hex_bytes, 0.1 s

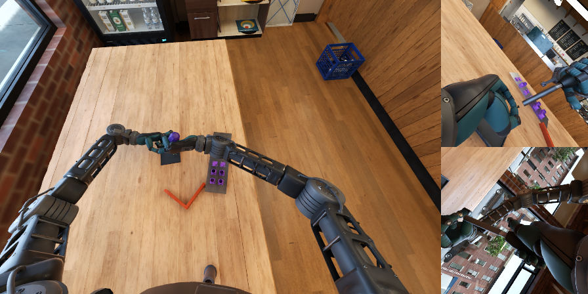R -218 484 284, -74 -16 65, -63 -15 -76, 0, tips 66 95 79, 21 30 72, 5 27 65, -12 29 63. L -248 634 270, 70 24 -68, -65 -18 -74, 0, tips 18 -39 106, 19 -51 107, 7 -45 63, -10 -43 56. Base. Head 7 66. Camera 703, 0 91 41, 100 0 0

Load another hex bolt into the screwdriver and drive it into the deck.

813802809800800800FFF8008008008008008008008008008008008008008008008467D1806FFF7FC808812800800800800800800800800800800800800800800
